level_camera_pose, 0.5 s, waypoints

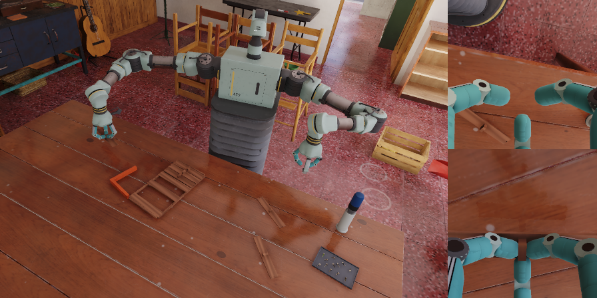R -508 939 1167, 0 100 0, 25 0 -97, 7, tips 0 -12 133, 10 6 134, -10 5 133. L 418 857 940, 3 100 3, 97 -3 26, 29, tips 0 23 133, 19 -12 133, -19 -11 133. Base. Camera 997, 5 64 77, 100 -8 0
R373735542500600500525500403007t500500500i500500500m500500500 L605714485503600503597497526029t500500500i500500500m500500500 B500500500

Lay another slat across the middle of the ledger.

R373735542500600500525500403000t500503498i497496498m501499499 B514589530
